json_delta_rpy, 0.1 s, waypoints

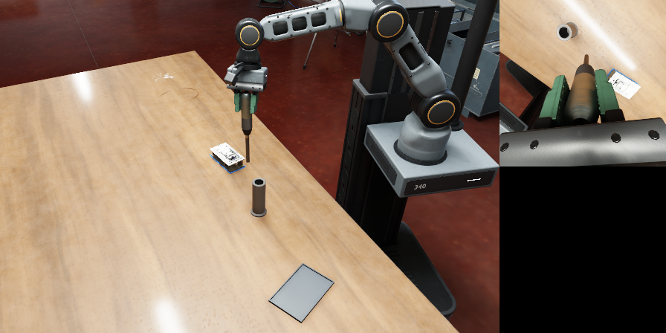R 55 -541 321, 23 -9 -97, -39 -92 -1, 30. Base. Camera 1090 -717 934, -78 14 -61, 18 98 0

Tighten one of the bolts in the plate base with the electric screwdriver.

{"arm": {"position": {"x": -80.2, "y": -5.5, "z": -22.9}, "rotation": {"roll": -0.5, "pitch": -0.1, "yaw": -23.7}, "grip": 0.01}, "base": {"forward": -0.3, "left": 0.0, "turn_left": 0.0}}
